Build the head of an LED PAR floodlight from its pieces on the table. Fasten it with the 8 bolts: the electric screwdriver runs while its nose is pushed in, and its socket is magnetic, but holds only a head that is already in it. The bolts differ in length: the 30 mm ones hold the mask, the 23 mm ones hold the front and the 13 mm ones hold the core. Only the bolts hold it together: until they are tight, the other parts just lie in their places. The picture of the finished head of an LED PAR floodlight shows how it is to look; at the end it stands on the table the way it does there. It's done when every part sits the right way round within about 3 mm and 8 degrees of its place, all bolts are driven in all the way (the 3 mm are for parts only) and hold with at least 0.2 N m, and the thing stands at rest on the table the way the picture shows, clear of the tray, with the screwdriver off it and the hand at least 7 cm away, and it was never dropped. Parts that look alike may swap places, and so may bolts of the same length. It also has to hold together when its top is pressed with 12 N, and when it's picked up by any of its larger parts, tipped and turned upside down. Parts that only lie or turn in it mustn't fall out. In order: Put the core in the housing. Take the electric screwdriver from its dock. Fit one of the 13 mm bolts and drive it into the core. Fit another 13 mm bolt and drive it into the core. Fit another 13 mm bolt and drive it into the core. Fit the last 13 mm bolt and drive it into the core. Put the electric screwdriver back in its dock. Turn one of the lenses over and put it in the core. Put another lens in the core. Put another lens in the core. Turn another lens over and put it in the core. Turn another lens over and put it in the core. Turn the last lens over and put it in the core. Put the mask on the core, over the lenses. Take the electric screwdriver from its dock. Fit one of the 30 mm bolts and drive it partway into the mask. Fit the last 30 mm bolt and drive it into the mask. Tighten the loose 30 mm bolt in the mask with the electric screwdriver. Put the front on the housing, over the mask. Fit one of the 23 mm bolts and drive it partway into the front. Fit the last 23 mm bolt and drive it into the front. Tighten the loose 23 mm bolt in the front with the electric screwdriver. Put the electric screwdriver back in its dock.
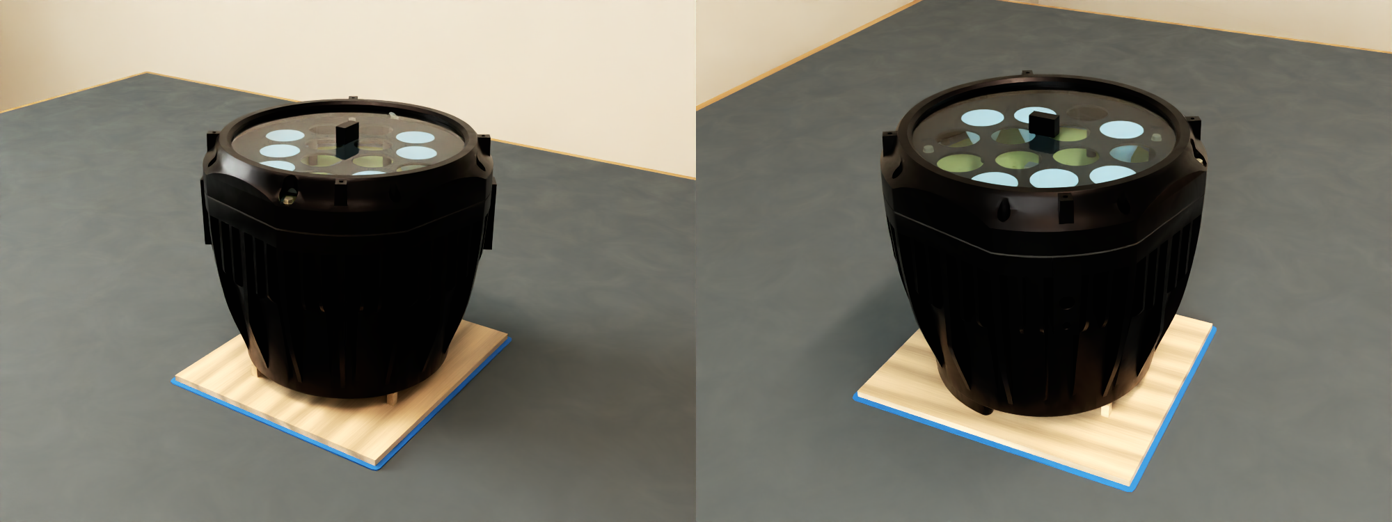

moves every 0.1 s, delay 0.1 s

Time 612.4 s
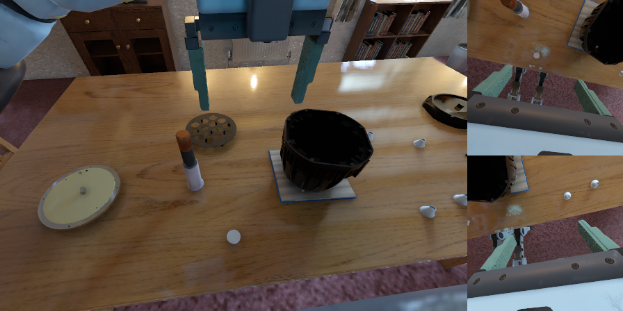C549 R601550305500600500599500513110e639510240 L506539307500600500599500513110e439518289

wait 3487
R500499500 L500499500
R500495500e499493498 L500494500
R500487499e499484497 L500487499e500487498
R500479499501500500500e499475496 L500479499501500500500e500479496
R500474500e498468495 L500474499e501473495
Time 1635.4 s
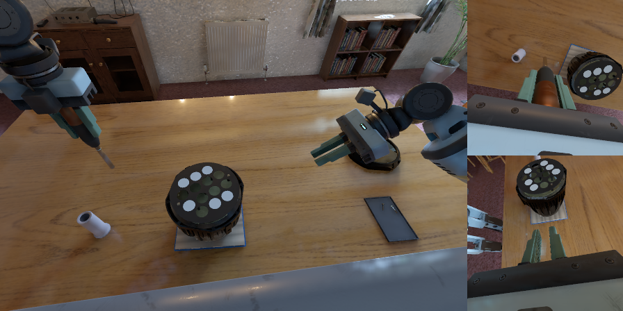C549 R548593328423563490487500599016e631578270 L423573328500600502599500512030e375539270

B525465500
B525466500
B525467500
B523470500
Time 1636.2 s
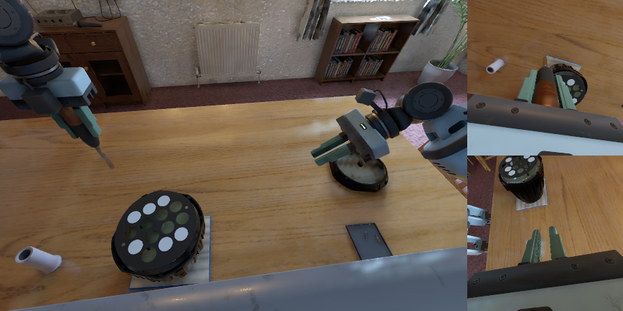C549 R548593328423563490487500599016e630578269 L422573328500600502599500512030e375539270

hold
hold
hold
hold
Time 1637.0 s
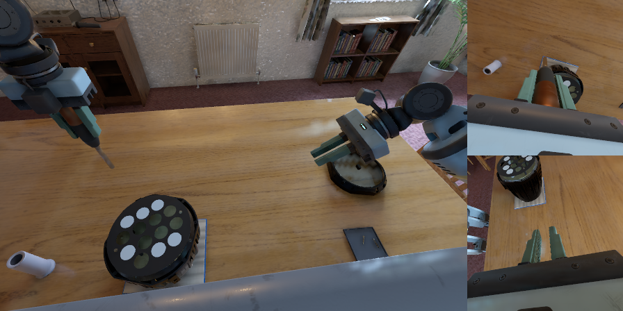C549 R548593328423563490487500599016e630578270 L423573328500600502599500512030e375539270

hold
hold
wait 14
R500500500500500500514
R504502502499502499500
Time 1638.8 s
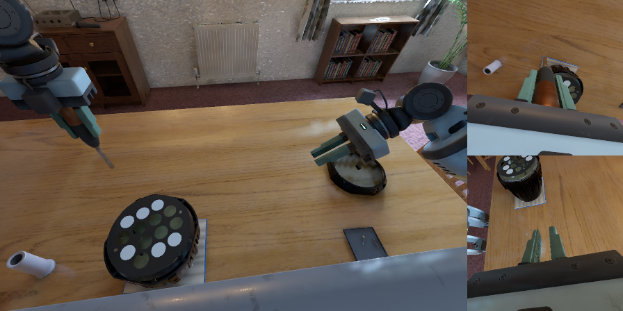C549 R548593328423563490487500599016e630578270 L423573328500600502599500512030e375539270

R508506505498505497500
R515512510496510495500
R522517514494514493500
R530521519493518490500
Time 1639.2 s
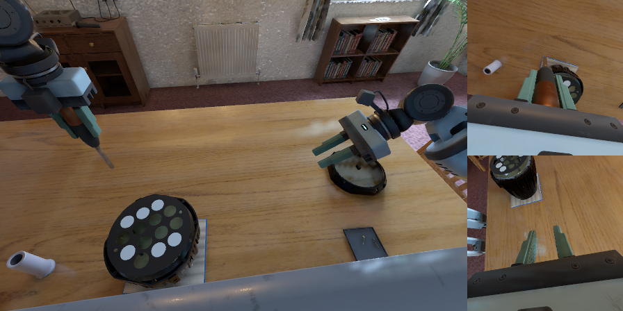C549 R551595330425566494496504600030e632576269 L423573328500600502599500512030e375539270

R536526523491521488500
R539528525490523487500
R540529525490524487500
R542528526491525487500
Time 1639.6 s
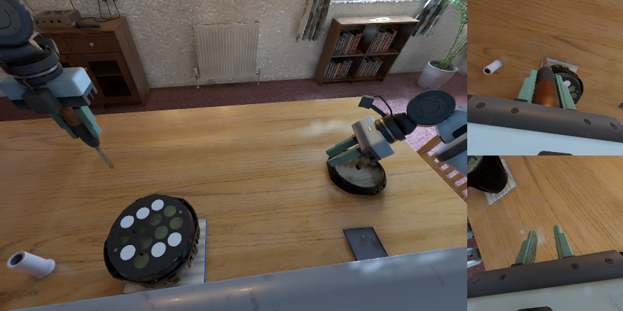C549 R566606340438578506528515595030e633574267 L423573328500600502599500512030e375539270

R543528525490525486500
R542527523490524486500
R541525523490524487500
R540525522490524487500
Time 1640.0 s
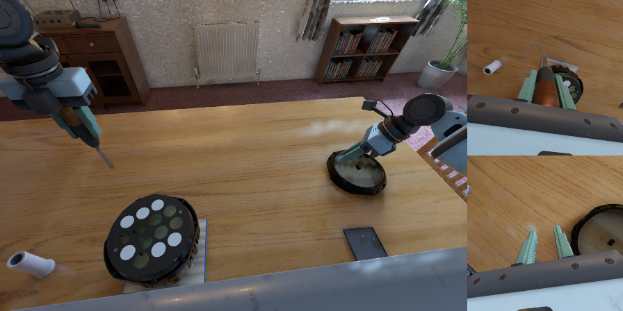C549 R585619351458590512564519575030e632574270 L423573328500600502599500512030e375539270

R539526521490524486500
R538527521491524486500
R538527520491524487500
R534524517491521488500
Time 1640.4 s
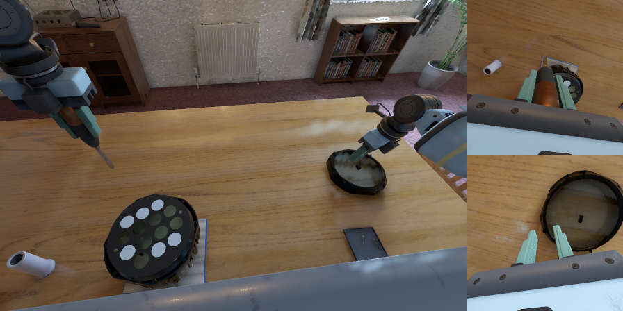C549 R603630360481598509589513544030e625576279 L423573328500600502599500512030e375539270

R529519514493517490500
R521513510495512492500
R513509507497508495500
R506505504499504497500
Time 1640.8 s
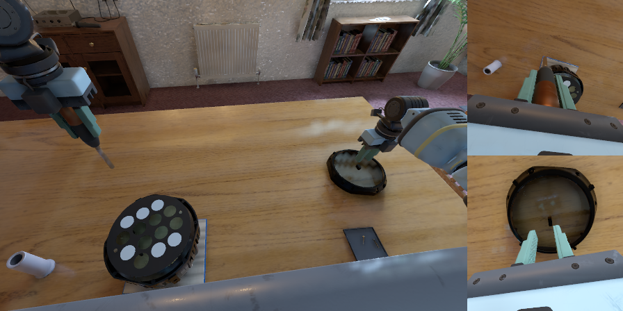C549 R616639366497600501598503517030e616577288 L423573328500600502599500512030e375539270

hold
R499499500500500500500
hold
R500500500500500500500
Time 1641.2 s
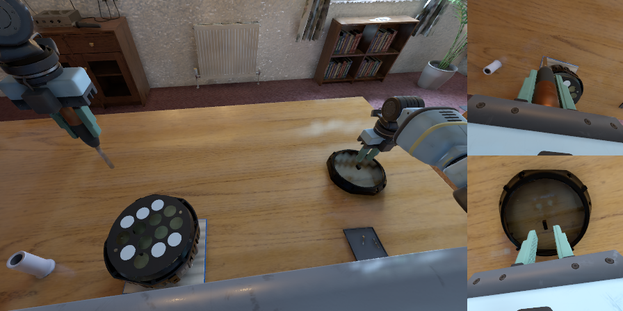C549 R618640367500600499599501514030e614577290 L423573328500600502599500512030e375539270

hold
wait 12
R500503500
R499507499
R499511498
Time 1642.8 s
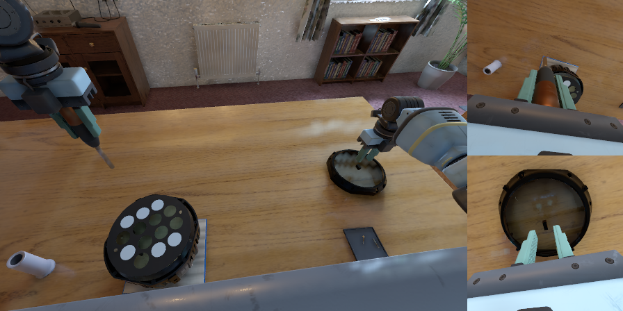C549 R618641367500600499599501514030e614577290 L423573328500600502599500512030e375539270

R500514498
R500516499
R501517499
R501514500
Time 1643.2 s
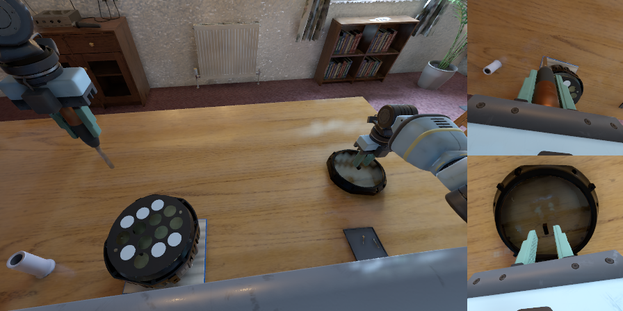C549 R617647366499600499599501514030e612579290 L423573328500600502599500512030e375539270

R501510500501500500500
R500506500
R501503500
hold
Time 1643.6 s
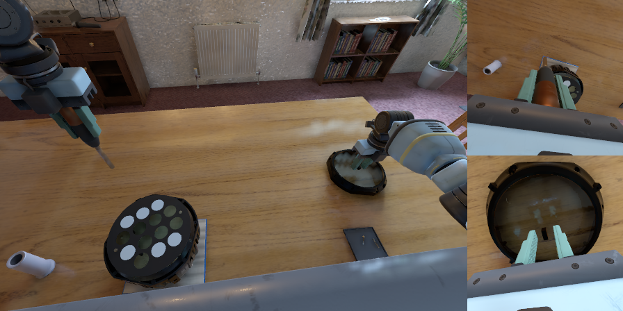C549 R618651366499600500599501514030e611581291 L423573328500600502599500512030e375539270

R500500500
R500500500500500500470
hold
R500500500
hold
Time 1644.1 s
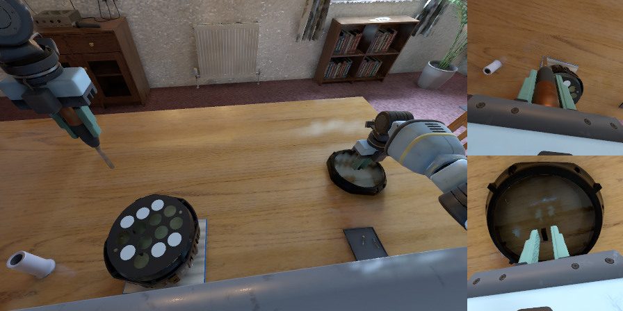C549 R618651366499600500599501514015e611581291 L423573328500600502599500512030e375539270

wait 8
R500499500
R500497500
R500493500
R500488500
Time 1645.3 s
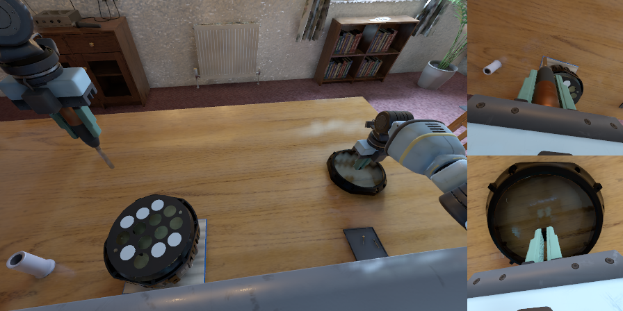C549 R618651366500600500599500514008e611581290 L423573328500600502599500512030e375539270

R500483500
R500483499e508492498
R500485499
R500489499
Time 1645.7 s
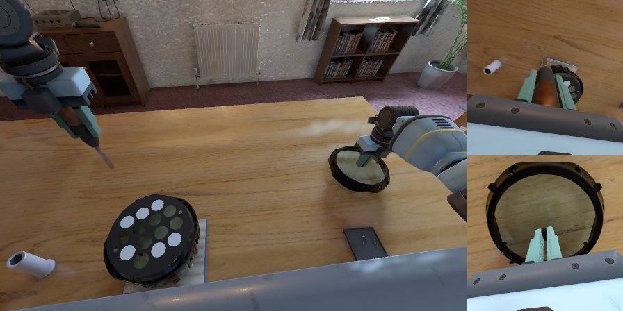C549 R618646366500600500599500514008e613579290 L423573328500600502599500512030e375539270

R499493500
R500495500
hold
hold
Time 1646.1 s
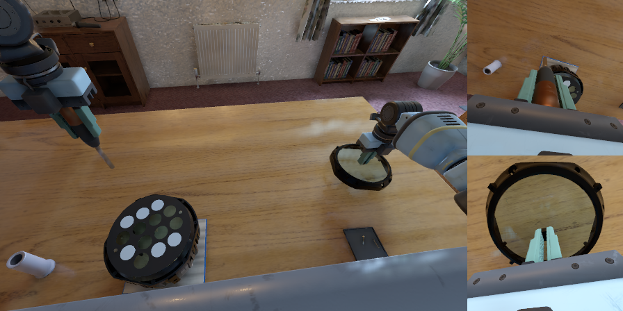C549 R618643366499600500599501514008e614578289 L423573328500600502599500512030e375539270

hold
B499501500
B492505500
B481513500
B469521500
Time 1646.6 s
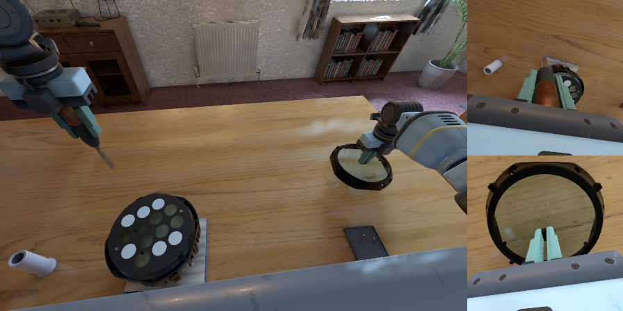C549 R617644365499600500599501514008e614578289 L422574328499600501599500512030e375539270

B460527499
R498495497 B456529499
B457529500
B462526500
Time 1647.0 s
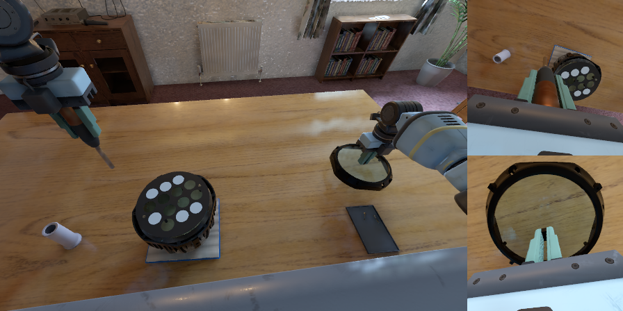C549 R618643366500600500599500514008e616578292 L423573328500600502599500512030e377539274

B470520500
B482512500
hold
hold
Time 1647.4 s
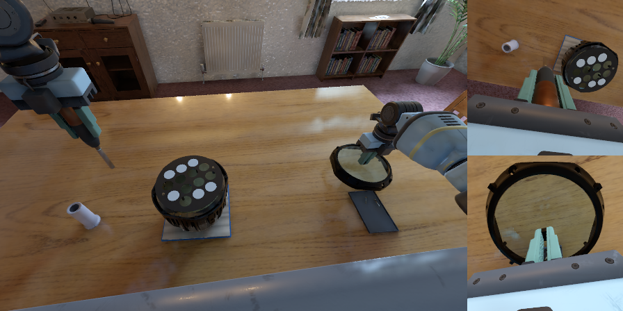C549 R618642366500600501599500514008e615578291 L423573328500600502599500512030e376539272

hold
hold
hold
hold
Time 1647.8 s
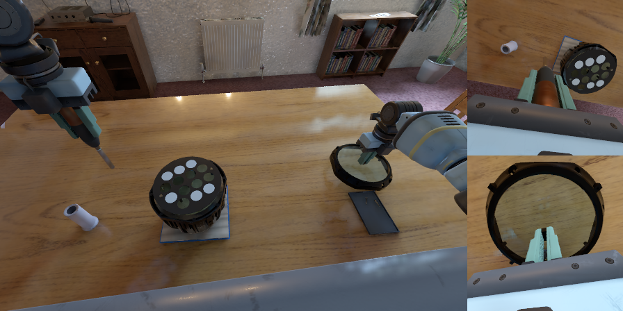C549 R618643366499600500599501514008e614578289 L423573328500600502599500512030e375539270

hold
hold
hold
hold
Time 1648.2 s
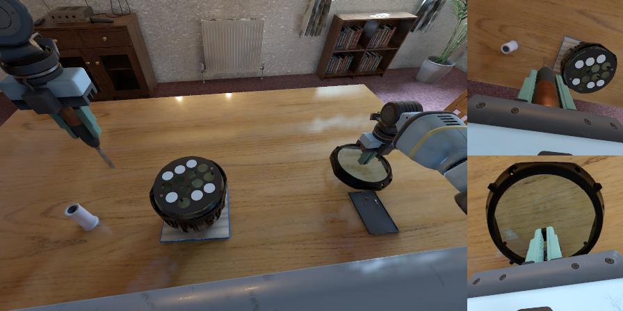C549 R618643366499600500599501514008e614578289 L423573328500600502599500512030e375539270

hold
hold
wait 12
R496495498500499500500
R491492497500497500500
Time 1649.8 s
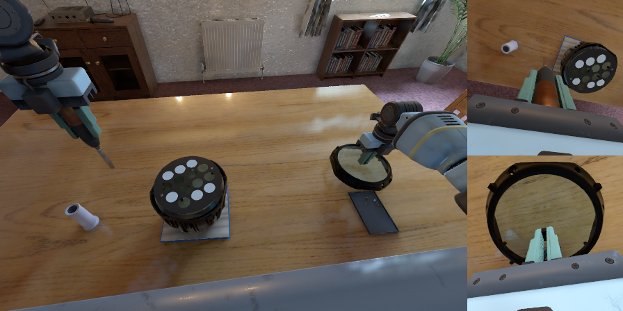C549 R618643366499600500599501514008e614578289 L423573328500600502599500512030e375539270

R485486494500495500500
R479482491500493500500
R473476491500491500500
R468472491500489500500
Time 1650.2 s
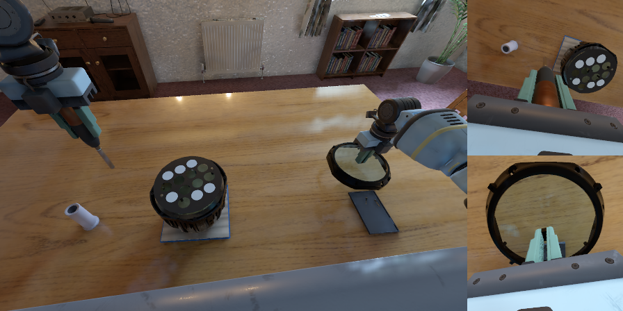C549 R611638363500600500598500521008e618577286 L423573328500600502599500512030e375539270

R464470491500487500500
R460470491500487501500
R458469489500487501500
R459468487500487500500
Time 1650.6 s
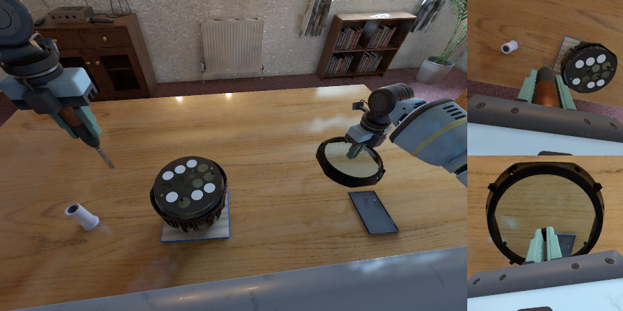C549 R596626360500600500592500538008e619576286 L423573328500600502599500512030e375539270

R460469486499487500500
R459471487499487500500
R459472488500487500500e492490512
R458472489500487501500e493481515
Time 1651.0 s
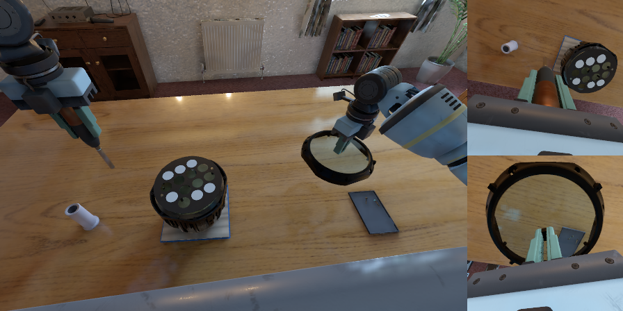C549 R578613354500600500583500556008e617574289 L423573328500600502599500512030e375539270

R458472490500488501500e492475517
R457474490500487500500e488476518
R456478490500487500500e485477518
R455482490500487500500e482479518
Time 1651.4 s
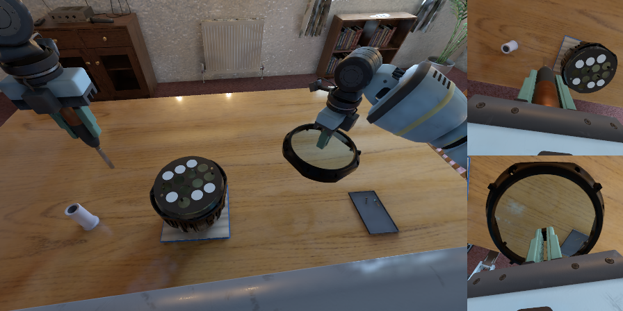C549 R560602349500600500571500571008e613565296 L423573328500600502599500512030e375539270

R454486489500487500500e479482518
R453490488500488500500
R452494488500488501500
R451496488500487501500e469490516
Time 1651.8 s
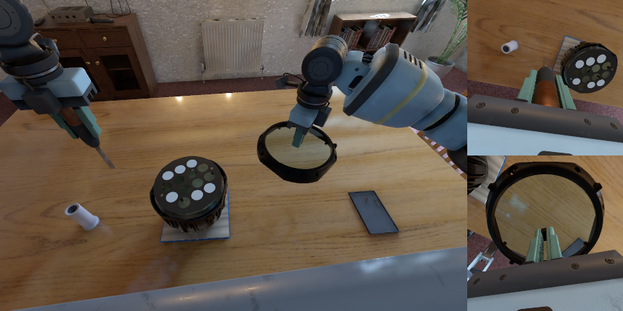C549 R540597344501600500556500583008e603558304 L423573328500600502599500512030e375539270

R451497488500487500500e467486516
R451497488500487500500
R452499488500487500500
R453498488501488500500
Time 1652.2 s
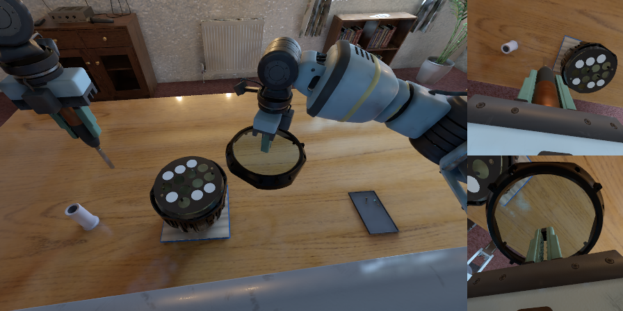C549 R518596339501600499538500593008e588555311 L423573328500600502599500512030e375539270

R453499486501488500500
R453499486500487501500e460496506
R452498486500487501500
R452498486500488500500
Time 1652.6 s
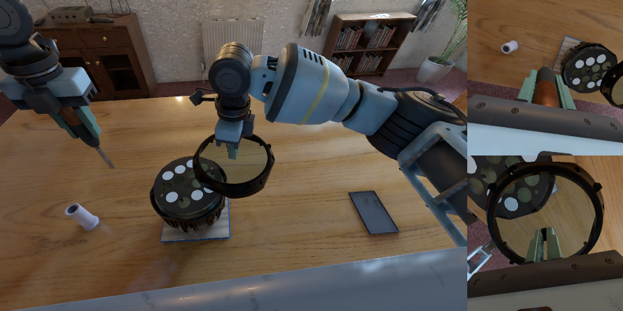C549 R497596334501600500519500598008e570555314 L423573328500600502599500512030e375539270

R455500486500488500500
R459503487500489500500
R467506489500491500500
R475510491501493501500
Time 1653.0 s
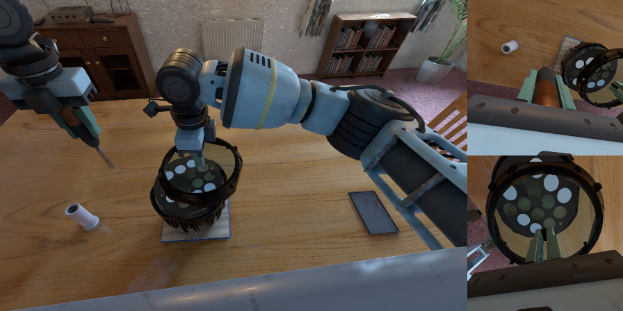C549 R477597328501600500501500600008e552554314 L423573328500600502599500512030e375539270

R485511495501496501500
R492511498
R497508500
R500506500
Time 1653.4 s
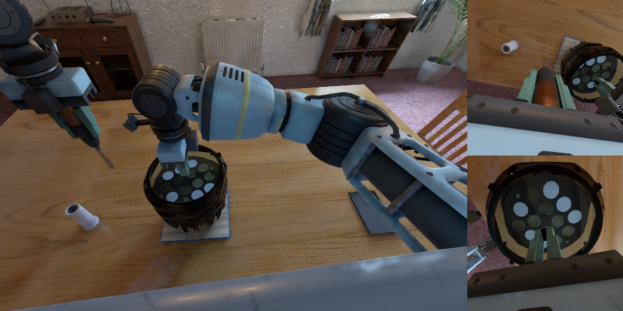C549 R469603325500600500494500600008e545557312 L423573328500600502599500512030e375539270

R501502500
hold
hold
hold
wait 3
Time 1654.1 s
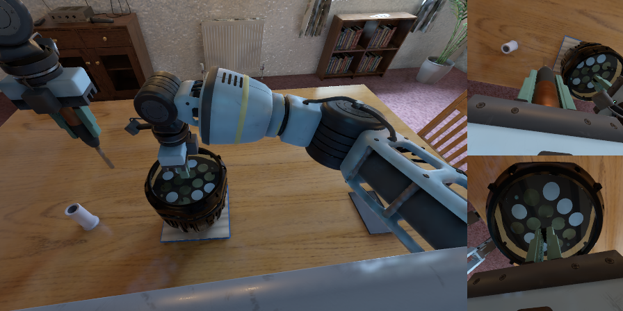C549 R469605325500600500494500600008e545558312 L423573328500600502599500512030e375539270

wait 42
R500500500
R500501500500499500500
R500502500
R500504500e501499500
R500507500
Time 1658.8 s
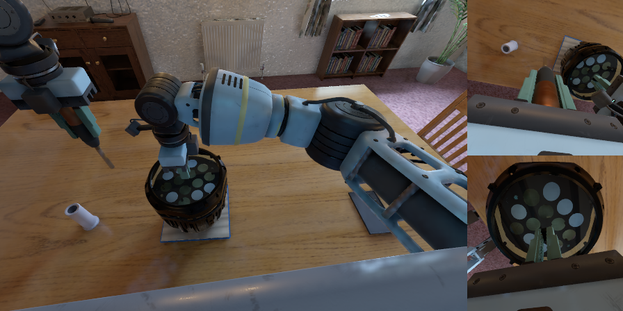C549 R469606326500600500493500600008e545558312 L423573328500600502599500512030e375539270

R500508500
R500508500499500501500
R500507500
R501504500
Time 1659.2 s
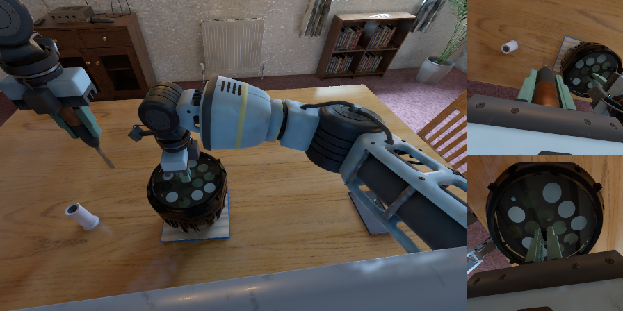C549 R469610326500600500493500600008e545560312 L423573328500600502599500512030e375539270

R500502500
R500500500
R500500500
hold
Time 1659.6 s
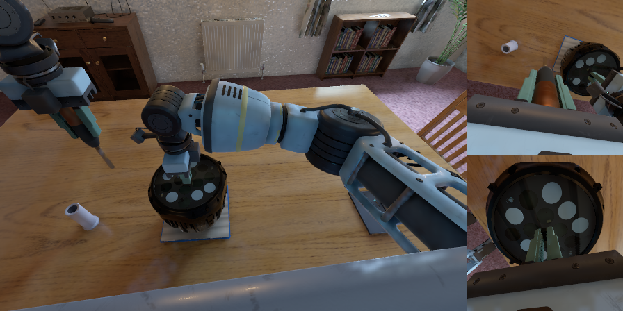C549 R469612326500600500493500600008e545561312 L423573328500600502599500512030e375539270

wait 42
R500499500
hold
hold
R500498501
hold
R500498500
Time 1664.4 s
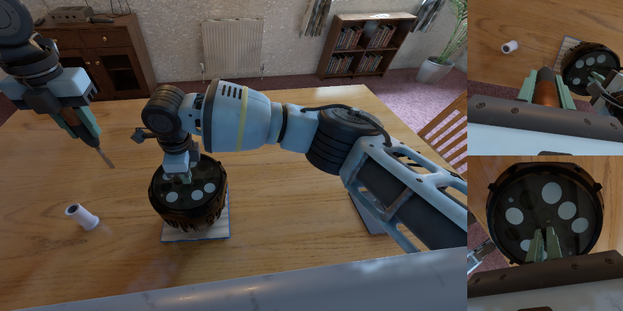C549 R469612326500600500493500600008e545561312 L423573328500600502599500512030e375539270

hold
hold
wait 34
R500498500501500500516
R500500500
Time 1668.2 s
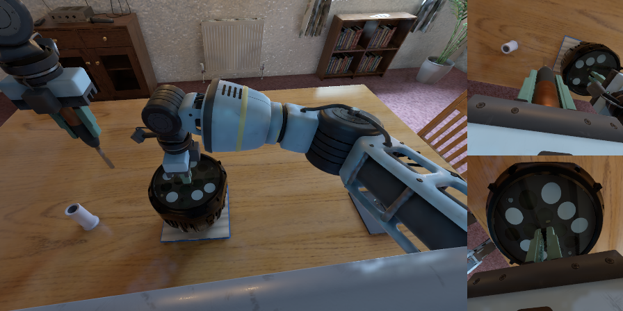C549 R469611326499600500493500600008e545561312 L423573328500600502599500512030e375539270

hold
hold
hold
hold
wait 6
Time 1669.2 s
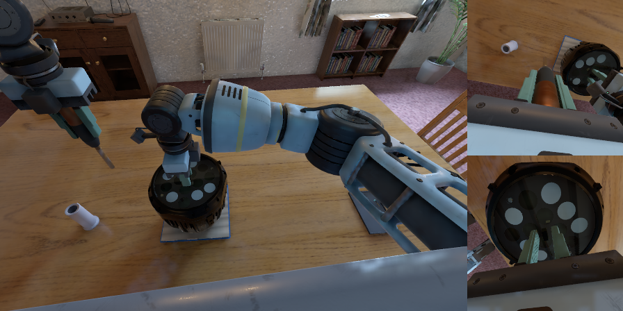C549 R469611326499600500493500600024e545561312 L423573328500600502599500512030e375539270

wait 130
R500498500
R499495500
R499490499
R501486499500501500500
R507483500500503500500
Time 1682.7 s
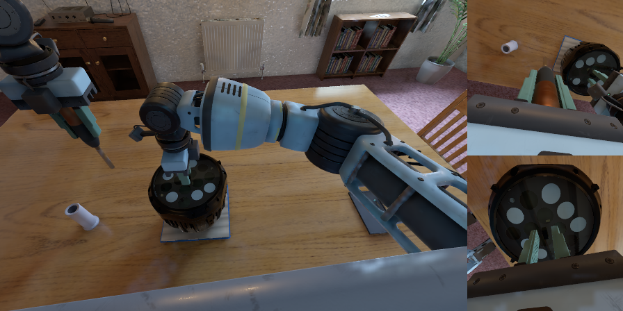C549 R469609326499600500493500600024e545560312 L423573328500600502599500512030e375539270

R514483501500505500492
R523485502499508500500
R532488502499512500500e531495505
R542493502500516500500
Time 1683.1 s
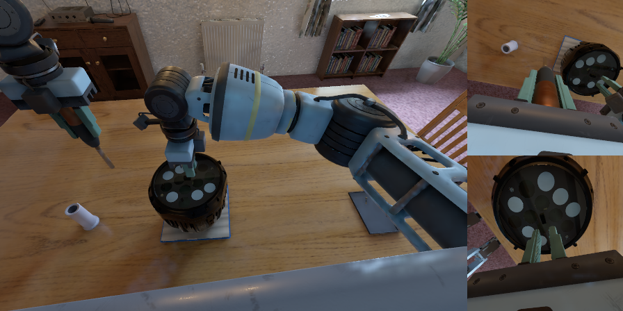C549 R475602326499600500501500600016e551557313 L423573328500600502599500512030e375539270

R548497502500518499500
R551499502499519499500
R551499503499519500500
R551501504500519500500
